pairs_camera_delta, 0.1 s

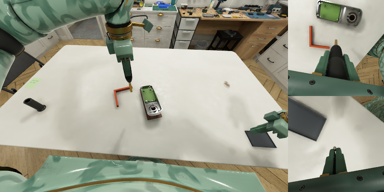R 513 160 445, -17 58 80, -77 42 -47, 3. L -65 -103 371, 0 57 82, 22 80 -56, 30. Base. Camera 1309, 0 -57 -82

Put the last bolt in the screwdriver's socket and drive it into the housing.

R: position x=-54 y=-20 z=+1 rotation rx=-3.3 ry=+0.9 rz=+12.9 grip=+3 | L: position x=+0 y=+0 z=-1 grip=-16 | base forward=+0 left=+0 turn_left=+0.0
